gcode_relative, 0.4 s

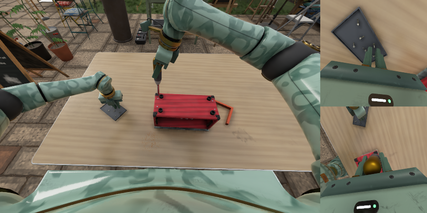R 498 16 299, 7 33 -94, 98 -19 0, 34. L 499 267 34, 0 0 -100, 15 -99 0, 11. Base. Head 0 57. Camera 140 0 590, 54 0 -84, 0 -100 0

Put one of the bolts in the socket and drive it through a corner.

T1 G91 G1 X-0.9 Y0.0 Z-2.7 A0.0 B0.0 C0.0 S23.8
